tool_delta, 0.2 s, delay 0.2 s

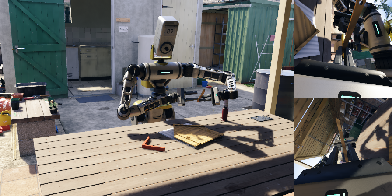R 330 430 1735, 97 -17 -16, 4 80 -60, 31. L 372 460 1776, -92 26 29, -4 -80 59, 9. Base. Camera 666, 1 25 97, 100 -3 0

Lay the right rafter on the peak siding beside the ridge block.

R500501520500500500500 L500500500500500500491 B500500500
